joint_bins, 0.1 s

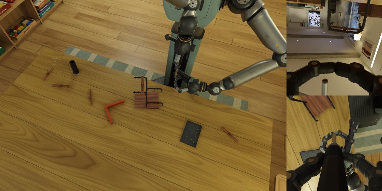R joints 125 5 -103 114 -68 28 27, 385 39 372, 0 -2 -100, -99 14 0, 21, tips 0 -21 144, 23 77 145, 0 18 145, -23 78 145. L joints 46 59 -103 108 18 34 -44, 398 40 204, 17 -99 0, 99 17 -1, 0, tips 0 9 128, 23 -80 144, 0 -6 130, -23 -86 142. Torso joints 813. Base. Camera 1101 117 1143, -50 -19 -85, -36 93 0

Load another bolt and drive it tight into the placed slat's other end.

128 128 128 128 128 128 128 13 128 128 128 128 128 128 128 128 128 128 128 128 128 128 128 128 128 128 128 0 128 128 128 128 128 128 128 128 128 128 128 128 128 128 128 128
